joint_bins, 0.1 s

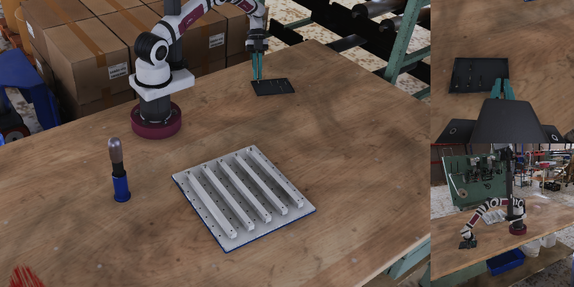R joints -105 68 59 -55 97 114, -9 445 35, 51 -29 -81, -48 -88 0, 6. Camera 1101 -553 968, -61 45 -65, 57 82 3

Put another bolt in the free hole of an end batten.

129 125 132 128 127 128 0
